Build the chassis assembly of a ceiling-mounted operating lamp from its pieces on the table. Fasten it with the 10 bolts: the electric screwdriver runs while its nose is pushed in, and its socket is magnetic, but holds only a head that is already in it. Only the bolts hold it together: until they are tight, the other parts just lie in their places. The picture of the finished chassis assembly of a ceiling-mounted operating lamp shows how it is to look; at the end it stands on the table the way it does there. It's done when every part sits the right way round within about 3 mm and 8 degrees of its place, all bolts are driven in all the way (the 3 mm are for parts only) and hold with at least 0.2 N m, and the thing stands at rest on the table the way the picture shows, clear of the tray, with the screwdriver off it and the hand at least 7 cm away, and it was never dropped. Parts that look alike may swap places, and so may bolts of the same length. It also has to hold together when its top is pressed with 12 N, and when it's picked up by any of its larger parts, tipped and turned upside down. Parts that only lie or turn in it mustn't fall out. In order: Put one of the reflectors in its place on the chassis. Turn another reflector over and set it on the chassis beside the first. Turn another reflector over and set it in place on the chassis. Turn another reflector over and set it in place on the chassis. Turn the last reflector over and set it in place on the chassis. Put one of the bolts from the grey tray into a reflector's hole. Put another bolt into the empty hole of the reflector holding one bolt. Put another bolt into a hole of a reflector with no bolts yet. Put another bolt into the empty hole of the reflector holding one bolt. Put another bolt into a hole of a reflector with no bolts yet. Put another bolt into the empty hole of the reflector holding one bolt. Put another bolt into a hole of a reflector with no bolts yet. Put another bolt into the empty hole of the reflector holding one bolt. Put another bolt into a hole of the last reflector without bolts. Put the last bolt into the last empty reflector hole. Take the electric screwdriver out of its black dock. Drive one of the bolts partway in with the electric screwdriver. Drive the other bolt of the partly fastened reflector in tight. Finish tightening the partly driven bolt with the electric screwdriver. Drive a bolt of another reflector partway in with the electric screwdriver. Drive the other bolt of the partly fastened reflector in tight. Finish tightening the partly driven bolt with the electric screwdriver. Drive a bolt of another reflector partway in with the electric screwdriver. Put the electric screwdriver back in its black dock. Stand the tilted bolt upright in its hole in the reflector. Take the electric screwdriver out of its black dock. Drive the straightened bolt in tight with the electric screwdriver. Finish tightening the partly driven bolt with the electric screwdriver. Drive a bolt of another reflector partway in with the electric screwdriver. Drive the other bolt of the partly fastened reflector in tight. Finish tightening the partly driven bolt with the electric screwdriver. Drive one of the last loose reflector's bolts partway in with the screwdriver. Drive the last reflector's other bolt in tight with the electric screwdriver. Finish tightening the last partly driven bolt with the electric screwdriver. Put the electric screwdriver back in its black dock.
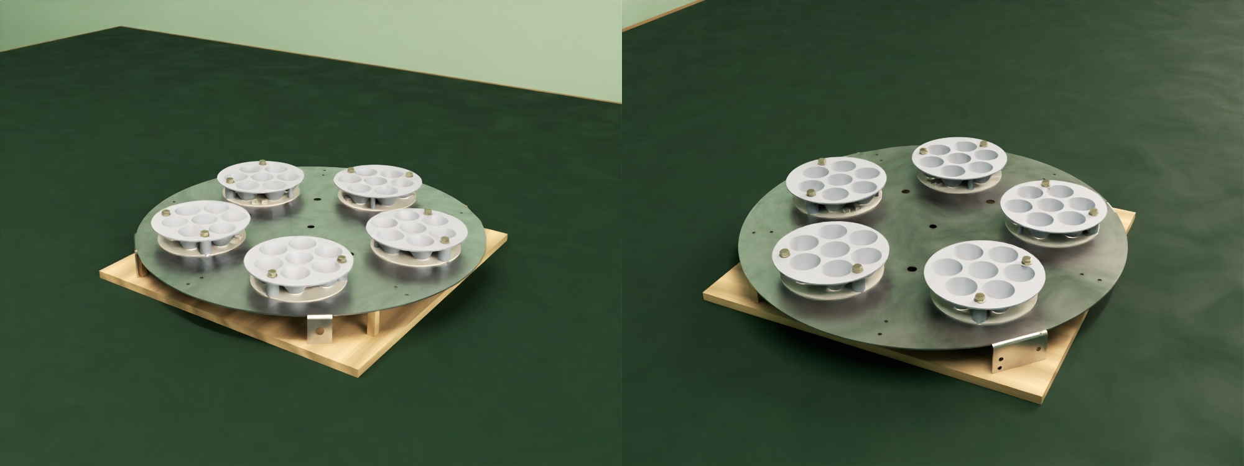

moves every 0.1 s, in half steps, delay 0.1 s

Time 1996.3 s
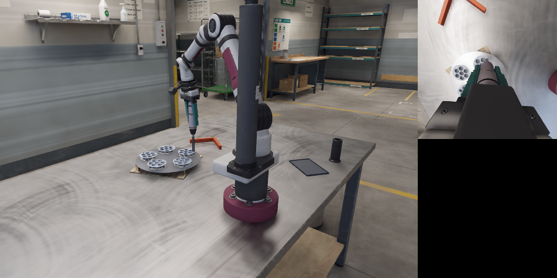C519 R486586549510599508563500422033

hold
hold
hold
hold
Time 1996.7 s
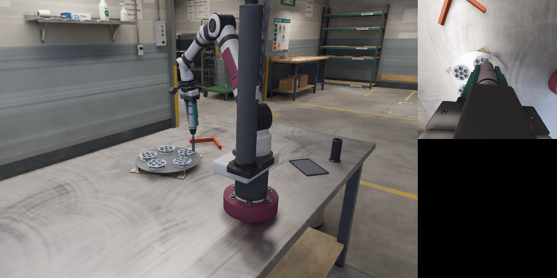C519 R486586549510599508563500422033

hold
hold
hold
hold
hold
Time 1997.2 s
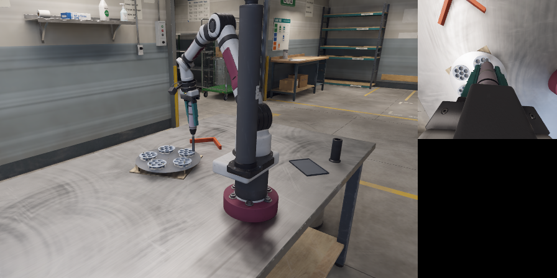C519 R486586549510599508563500422033

hold
hold
hold
hold
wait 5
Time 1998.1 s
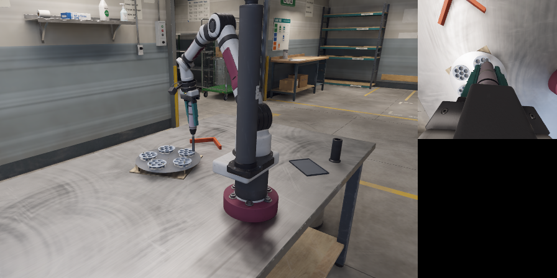C519 R486586549510599508563500422033

hold
hold
hold
hold
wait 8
